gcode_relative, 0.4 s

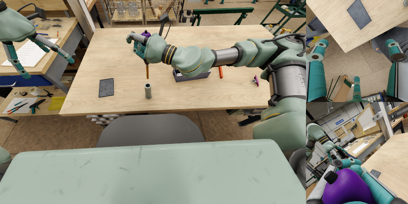R 476 71 346, 50 86 4, 42 -20 -89, 12, tips 0 3 136, -13 -8 58, 20 -14 87. L 430 373 304, 0 0 -100, 0 -100 0, 142, tips 0 82 147, 71 -41 147, -71 -41 147. Base. Camera 92 -2 561, 49 -3 -87, -5 -100 0

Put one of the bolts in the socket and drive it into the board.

T1 G91 G1 X-1.6 Y2.5 Z0.5 A0.0 B0.0 C0.0 S0.1
T1 M100 (index) 0.5 1.5 1.0
T2 G91 G1 X-1.4 Y2.5 Z-0.3 A-0.1 B-0.1 C0.0 S142.1
M100 (base) 14.7 -27.5 0.0
